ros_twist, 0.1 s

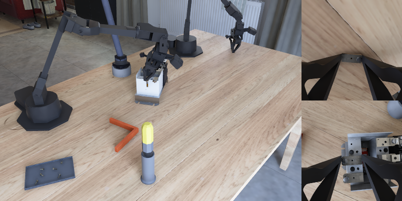R 288 -97 120, -32 -10 -94, -49 87 7, 39. L 283 659 15, -5 9 -99, -65 75 10, 39. Camera 1019 -832 664, -59 60 -54, 72 69 -1

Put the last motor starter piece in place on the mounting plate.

right_twist: {linear: {x: 0.000, y: 0.000, z: 0.000}, angular: {x: 0.00, y: 0.00, z: 0.00}}
right_gripper: {position: 0.029}
left_twist: {linear: {x: 0.000, y: 0.000, z: 0.000}, angular: {x: 0.00, y: 0.00, z: 0.00}}
left_gripper: {position: 0.029}
